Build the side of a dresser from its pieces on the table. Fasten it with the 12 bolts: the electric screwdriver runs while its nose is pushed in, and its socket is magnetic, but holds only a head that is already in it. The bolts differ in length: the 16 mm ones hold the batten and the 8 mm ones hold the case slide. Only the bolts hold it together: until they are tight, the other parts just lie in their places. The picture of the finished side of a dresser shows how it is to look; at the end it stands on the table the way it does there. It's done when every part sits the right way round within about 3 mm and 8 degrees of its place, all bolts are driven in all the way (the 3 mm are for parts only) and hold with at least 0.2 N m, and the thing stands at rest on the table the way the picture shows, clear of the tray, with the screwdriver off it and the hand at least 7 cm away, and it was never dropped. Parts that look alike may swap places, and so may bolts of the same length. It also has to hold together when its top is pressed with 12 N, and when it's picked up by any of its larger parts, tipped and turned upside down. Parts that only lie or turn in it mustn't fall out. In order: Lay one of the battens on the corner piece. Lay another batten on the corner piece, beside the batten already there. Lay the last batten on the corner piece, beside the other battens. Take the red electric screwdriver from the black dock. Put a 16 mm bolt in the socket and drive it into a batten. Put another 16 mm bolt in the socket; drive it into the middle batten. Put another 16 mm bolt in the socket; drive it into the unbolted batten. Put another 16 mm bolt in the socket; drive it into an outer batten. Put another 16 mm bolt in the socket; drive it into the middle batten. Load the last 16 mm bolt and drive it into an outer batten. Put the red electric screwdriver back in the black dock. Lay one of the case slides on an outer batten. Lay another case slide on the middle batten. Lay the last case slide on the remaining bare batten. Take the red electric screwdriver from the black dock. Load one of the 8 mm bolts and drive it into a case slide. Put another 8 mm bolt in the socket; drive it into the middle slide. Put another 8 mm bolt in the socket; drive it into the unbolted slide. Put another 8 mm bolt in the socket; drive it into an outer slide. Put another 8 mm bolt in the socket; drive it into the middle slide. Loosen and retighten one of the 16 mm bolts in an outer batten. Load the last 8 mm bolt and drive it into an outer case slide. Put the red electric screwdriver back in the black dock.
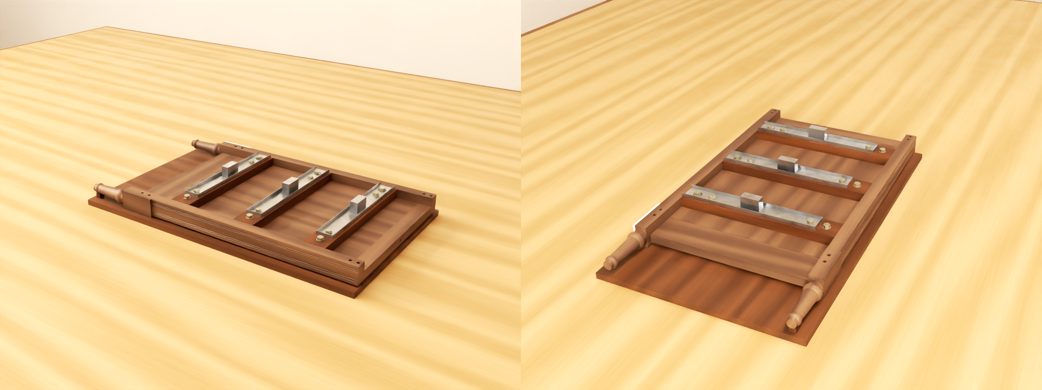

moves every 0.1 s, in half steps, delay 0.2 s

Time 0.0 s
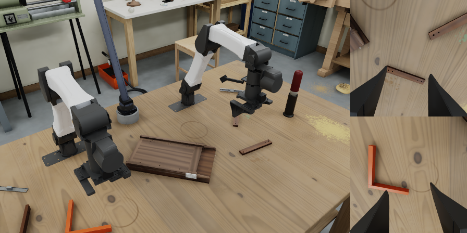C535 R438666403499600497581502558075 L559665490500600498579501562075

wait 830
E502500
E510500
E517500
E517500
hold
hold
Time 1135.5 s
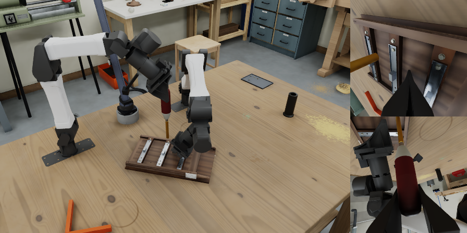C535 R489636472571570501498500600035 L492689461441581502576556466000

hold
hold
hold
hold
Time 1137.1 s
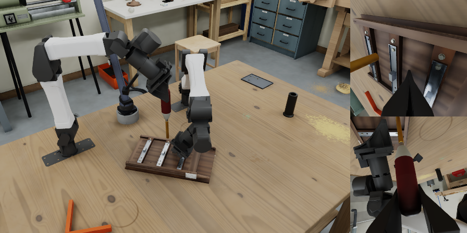C535 R489636472571570501498500600035 L492689461441581502576556466000

hold
hold
hold
hold
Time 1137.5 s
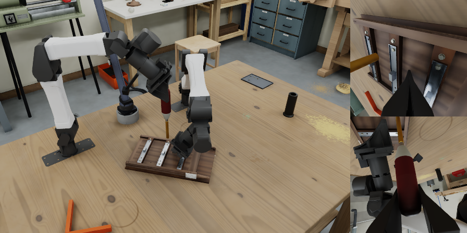C535 R489636472571570501498500600035 L492689461441581502576556466000

hold
hold
hold
hold
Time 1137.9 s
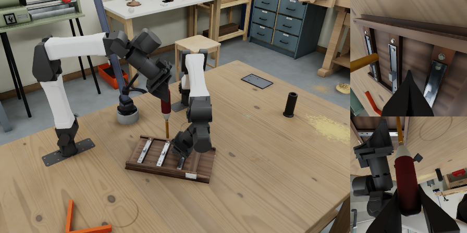C535 R489636472571570501498500600035 L492689461441581502576556466000

hold
hold
hold
hold
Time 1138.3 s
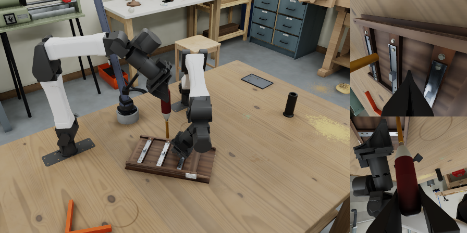C535 R489636472571570501498500600035 L492689461441581502576556466000

hold
hold
hold
hold
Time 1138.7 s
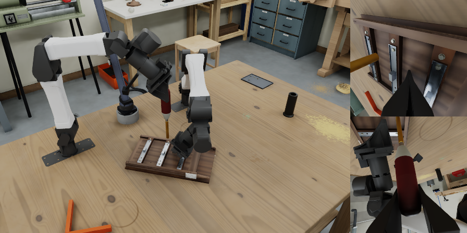C535 R489636472571570501498500600035 L492689461441581502576556466000

hold
hold
hold
hold
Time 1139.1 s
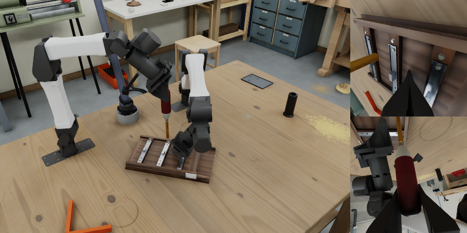C535 R489636472571570501498500600035 L492689461441581502576556466000

hold
hold
hold
hold
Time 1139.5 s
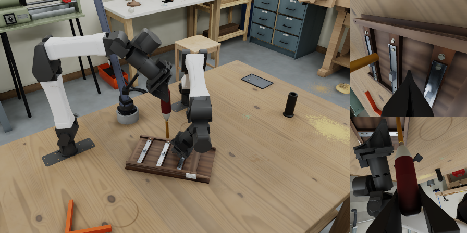C535 R489636472571570501498500600035 L492689461441581502576556466000

hold
hold
hold
hold
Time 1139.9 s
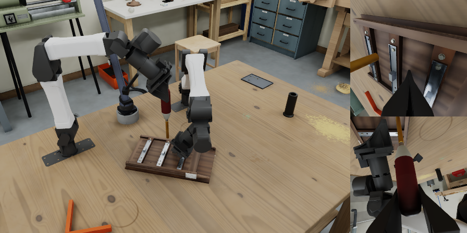C535 R489636472571570501498500600035 L492689461441581502576556466000

hold
hold
hold
hold
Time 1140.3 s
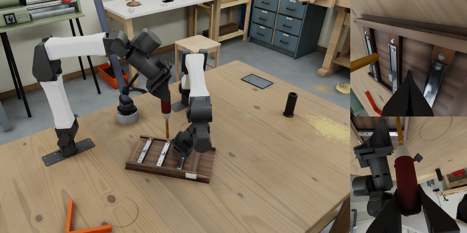C535 R489636472571570501498500600035 L492689461441581502576556466000

hold
hold
hold
hold
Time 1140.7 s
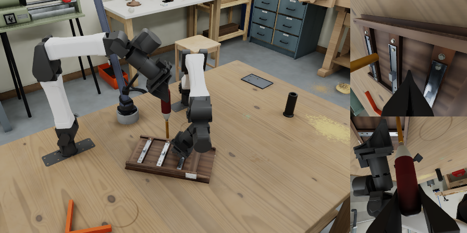C535 R489636472571570501498500600035 L492689461441581502576556466000

hold
hold
hold
hold
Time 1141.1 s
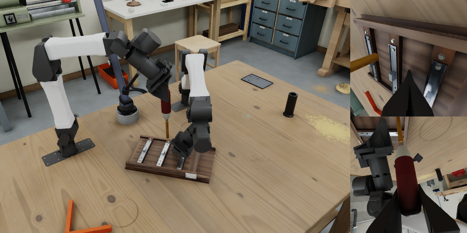C535 R489636472571570501498500600035 L492689461441581502576556466000

hold
hold
hold
hold
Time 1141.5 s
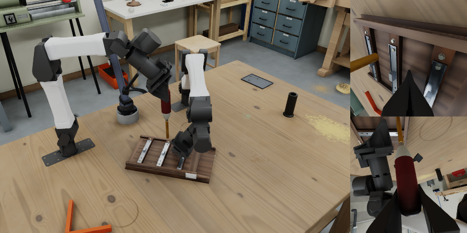C535 R489636472571570501498500600035 L492689461441581502576556466000

hold
hold
hold
hold
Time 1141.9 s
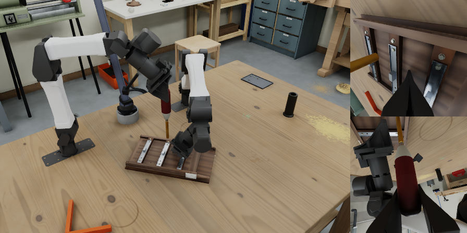C535 R489636472571570501498500600035 L492689461441581502576556466000

hold
hold
hold
hold
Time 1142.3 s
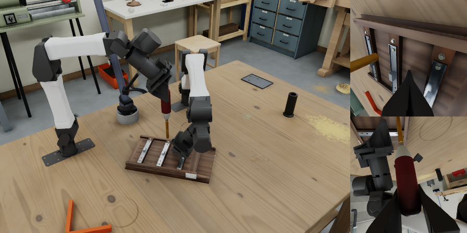C535 R489636472571570501498500600035 L492689461441581502576556466000

hold
hold
R513482498501502490500 L504508499
R514476497503506489500 L504504499
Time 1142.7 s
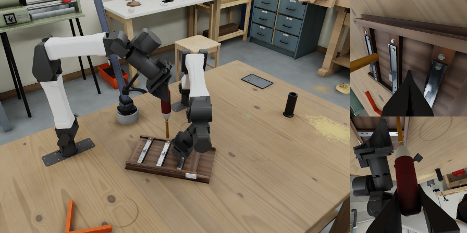C535 R489636472571570501498500600035 L492689461441581502576556466000

R517466494508514483500 L506492500500500497500
R521456487518526473500 L508478500
R524452478528538463500 L520468500500494497500
R522452471536546454500 L538462498500488497500
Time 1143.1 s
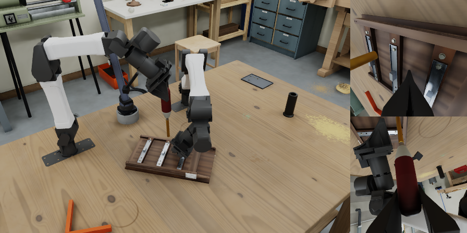C535 R489634472573568500504496600035 L492688462441581503576556466000

R519452469540548450500 L564470498501482496500
R514452466543548444500 L585480499503476491500
R509448464544544443500 L600490503503470491500
R505446466542538443500 L609496505504466490500
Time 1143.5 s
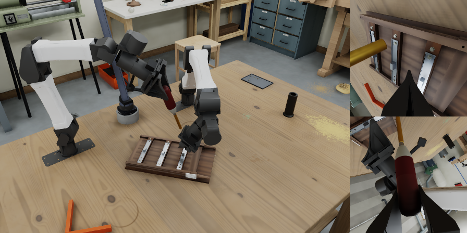C535 R490629467586550490528470591035 L500682461443582498579555473000

R504446470535528450500 L616498512504464490500
R504452479523518459500 L616498521504464490500
R504458487514512469500 L614498529506464491500
L612500536506464491500
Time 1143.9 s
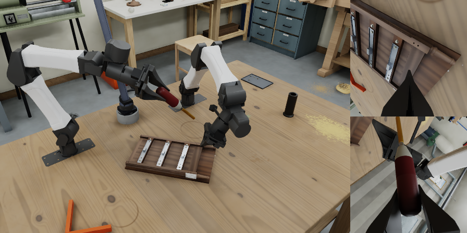C535 R489626461593530479535441572035 L521681462449585487586550493000

R510462498 L614500541506462491500
L611498546506462491500
L605496552507464493500
L603496558507464493500
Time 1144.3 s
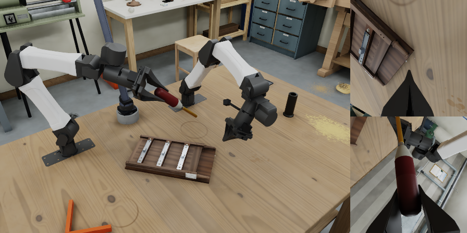C535 R488626460594527477535437569035 L543681469458588479588545516000

L597496561507464493500
L589494564506464494500
L582494568506466494500
L576496577508464494500
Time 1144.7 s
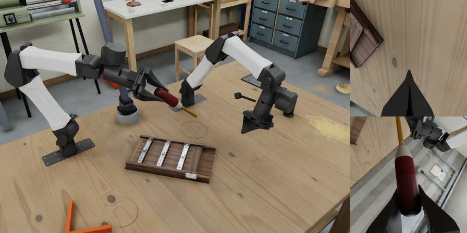C535 R488626460594527477535437569035 L562680480468591473583540538000

L575498581508464494500
L578500587508462494500
L575502592508462494500
L568500597508462494500
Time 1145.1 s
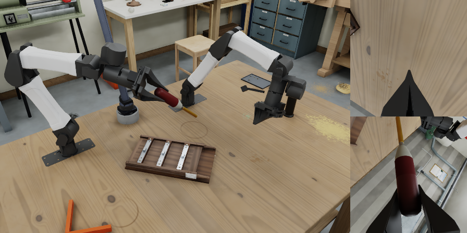C535 R488626460594527477535437569035 L577680494478593471573536558000

L561498598507462496500
L558498598508462497514
L557500600508462497506
L559500597510462496500
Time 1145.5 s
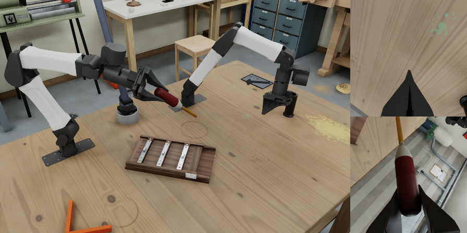C535 R488626460594527477535437569035 L590680513488595471557530576000

L558502598508462497500
L558504598508462497500
L557506602513460496500
L563510611517458491506
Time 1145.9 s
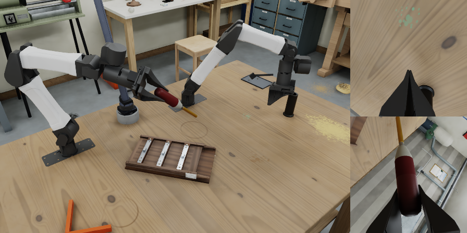C535 R488626460594527477535437569035 L599679529494596472538528588001

L558508609515460490500
L561506609513460487500
L553506612511460491500
L539504615511460494504
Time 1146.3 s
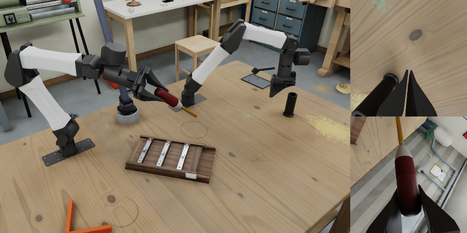C535 R488626460594527477535437569035 L608681549501598479515521597005

L529506617511460497500
L520508617510460498500
L509508620510460498500
L498506623508460500500
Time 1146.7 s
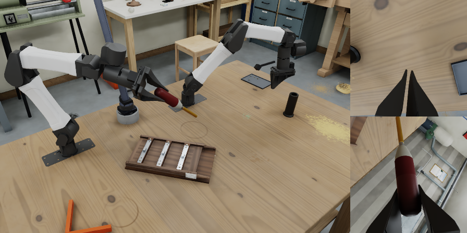C535 R488626460594527477535437569035 L615682571508599487489514598007

L489504623508462500500
L482502622508460500506
L475502615508460500500
L472504609507462501500
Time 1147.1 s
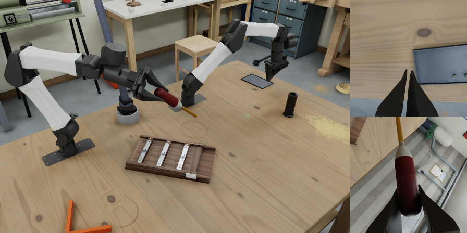C535 R488626460594527477535437569035 L615684594511599495464508593007

L469508604507466501497
L469514592506468503500
L471520573504474504500
L479526547503480506507
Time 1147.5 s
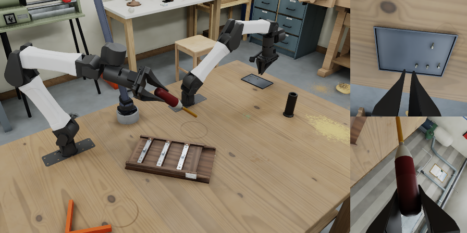C535 R488626460594527477535437569035 L609685615511599502443504582013

L488524524
L494520509500494503500
L499514501499498501500
hold
